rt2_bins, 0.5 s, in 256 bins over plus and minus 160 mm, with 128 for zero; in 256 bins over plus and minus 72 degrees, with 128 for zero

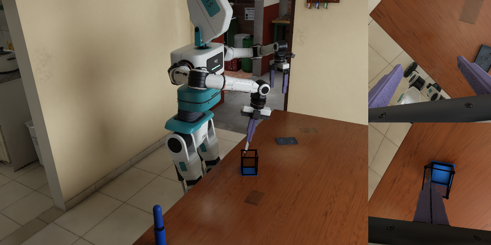R 449 -273 940, -17 -11 -98, 88 42 -20, 0. L 411 321 1000, 0 0 -100, 80 -59 0, 110. Base. Camera 956 -1672 1700, -48 78 -41, 86 51 -5

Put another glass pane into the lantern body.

0 130 129 118 127 129 128 255 128 128 128 128 128 128 36 128 128 128
